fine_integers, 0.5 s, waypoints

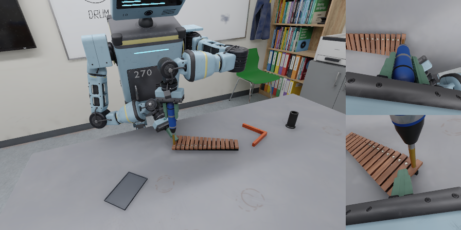R 359 22 43, 77 28 -58, 34 -94 0, 0. L 389 5 195, 1 0 -100, -57 -82 -1, 34. Base. Camera 1058 -186 585, -84 25 -49, 32 95 -7
35918,2211,4280,-26170,-4608,-13502,0,38944,487,19537,-29945,9337,-70,3371,0,0,0

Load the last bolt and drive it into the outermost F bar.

35863,2197,3810,-26218,-4597,-13404,0,39136,701,19436,-30123,9333,-74,1984,3,-11,0
